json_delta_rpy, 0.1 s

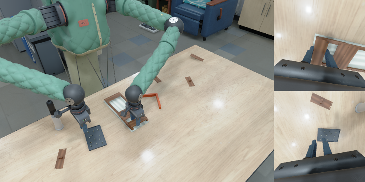R 760 -406 932, 0 0 -100, -100 0 0, 20. L 789 -126 799, -1 2 -100, -100 3 1, 38. Base. Camera 1422 -591 1693, -61 46 -65, 62 78 -2

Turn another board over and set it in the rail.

{"left": {"position": {"x": 0.0, "y": 1.0, "z": -2.7}, "rotation": {"roll": 0.3, "pitch": 0.5, "yaw": 0.0}, "grip": 0.31}}
